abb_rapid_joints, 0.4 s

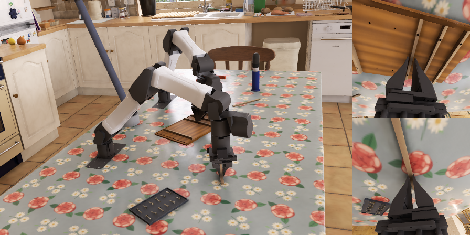R joints -8 47 63 67 97 64, 518 -345 773, 4 -13 -99, 95 30 0, 8. L joints 43 33 82 64 90 20, 323 37 789, 0 0 -100, 38 92 0, 15. Camera 767 -1321 1389, -34 86 -38, 94 34 -7
T_ROB_R: MoveAbsJ [-7.9,46.8,62.5,67.2,97.1,64.5], vmax, fine, tool0;
T_ROB_R: g_MoveTo 8.3;
T_ROB_L: MoveAbsJ [42.6,33.5,82.1,64.3,89.9,20.1], vmax, fine, tool0;
T_ROB_L: g_MoveTo 14.9;

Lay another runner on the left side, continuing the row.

T_ROB_R: MoveAbsJ [-7.9,46.8,62.5,67.3,97.1,64.5], vmax, fine, tool0;
T_ROB_R: g_MoveTo 4.5;
T_ROB_L: MoveAbsJ [42.6,33.3,81.6,64.8,89.9,20.1], vmax, fine, tool0;
